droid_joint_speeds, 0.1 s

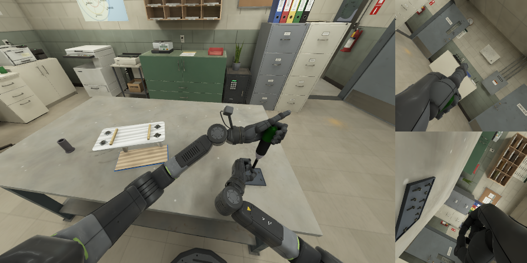R joints 26 21 -60 114 -50 -96 -7, 460 -186 883, 41 -89 -21, 91 42 0, 0, tips 18 41 106, 19 53 108, 7 44 69, -10 42 61, -22 40 55. L joints 52 1 -48 85 103 -37 34, 422 -229 1103, -58 -81 7, -81 58 -8, 0, tips 66 -95 79, 22 -44 80, 5 -41 79, -11 -38 77, -29 -46 78. Torso joints 279. Base. Head 7 38. Camera 104 10 1378, 75 10 -65, 13 -99 -1

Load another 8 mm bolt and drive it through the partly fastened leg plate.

[0.00, 0.00, 0.00, 0.00, 0.00, 0.00, 0.00, 1.00, 0.000, 0.000, 0.000, 0.000, 0.000, 0.000, 0.000, 0.000, 0.000, 0.000, 0.000, 0.000, 0.000, 0.000, 0.000, 0.04, 0.03, -0.03, 0.08, -0.08, 0.08, 0.15, 0.99, 0.000, 0.000, 0.000, 0.000, 0.000, 0.000, 0.000, 0.000, 0.000, 0.000, 0.000, 0.000, 0.000, 0.000, 0.000, 0.000, 0.000, 0.000, 0.00, 0.00, 0.00]
